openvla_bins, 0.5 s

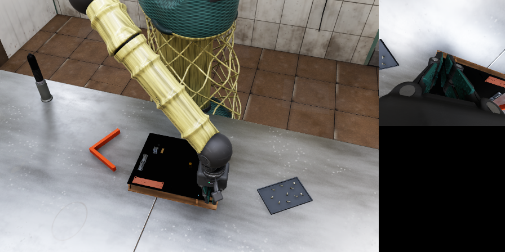R 66 200 1068, 2 61 79, -98 -14 13, 9. Base. Camera 1762, 0 -69 -73

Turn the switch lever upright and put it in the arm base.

128 128 128 129 135 135 0 128 128 128
